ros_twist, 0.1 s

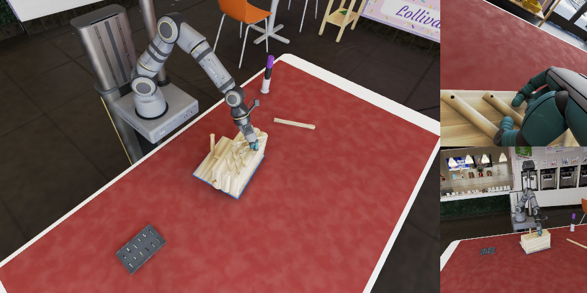R 537 130 144, 4 22 -98, 87 -49 -7, 10, tips 15 24 91, 15 54 92, 6 38 53. Base. Camera 861 -433 946, -41 46 -79, 74 67 1

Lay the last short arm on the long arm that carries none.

twist: {linear: {x: -0.030, y: -0.063, z: 0.112}, angular: {x: 0.00, y: 0.00, z: 0.00}}
gripper: {position: 0.011}
thumb: {thumb_x: 0.000, thumb_y: 0.000, thumb_z: 0.000}
index: {index_x: 0.000, index_y: 0.000, index_z: 0.000}
middle: {middle_x: 0.000, middle_y: 0.000, middle_z: 0.000}
cmd_vel: {linear: {x: 0.000, y: 0.000}, angular: {z: 0.00}}
